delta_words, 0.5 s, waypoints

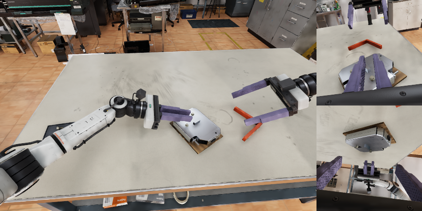R 303 398 393, -85 53 3, -3 0 -100, 128. L 112 441 390, 97 24 5, 5 0 -100, 19. Base. Camera 1307, 0 70 71, 100 0 0

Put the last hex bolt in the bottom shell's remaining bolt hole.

L left 34 up 1 away 1 tipnear 11 ccw 4 tipleft 4 open 4 B500500500
